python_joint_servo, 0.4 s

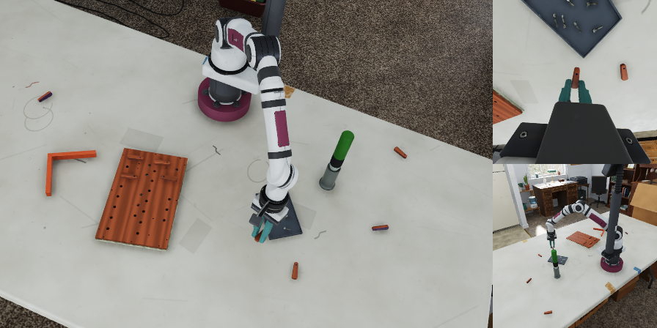R joints -36 51 77 -24 53 -134, 435 281 62, 16 -3 -99, 29 96 1, 13. Camera 1062 356 1255, -56 -13 -82, -37 92 11
arm.servo_j([-0.630, 0.899, 1.348, -0.412, 0.925, -2.342])
arm.gripper.move(0.013)

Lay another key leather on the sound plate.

arm.servo_j([-0.453, 0.897, 1.341, -0.472, 0.982, -2.206])
arm.gripper.move(0.000)
